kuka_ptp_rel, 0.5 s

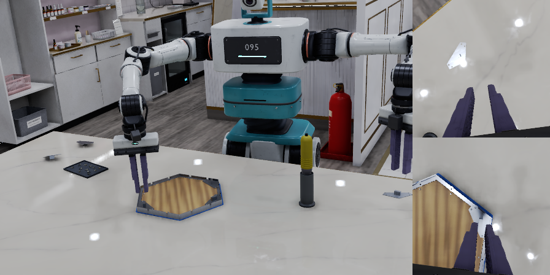R joints 92 22 -111 52 -75 75 4, 612 -221 73, 0 0 -100, 41 -91 0, 14. L joints 109 77 -115 90 94 -84 -25, 430 502 128, 0 0 -100, 58 81 0, 26. Torso joints 331. Base. Camera 1833 517 721, -87 -37 -34, -36 93 -7

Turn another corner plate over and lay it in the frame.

R: PTP_REL {A1 0.38, A2 -0.36, A3 0.09, A4 0.66, A5 -0.16, A6 0.07, A7 0.50}
L: PTP_REL {A1 0.40, A2 1.60, A3 0.22, A4 0.87, A5 -0.52, A6 -0.53, A7 -0.06}
SET_base({forward -10.1, left 0.0, turn_left 0.88})
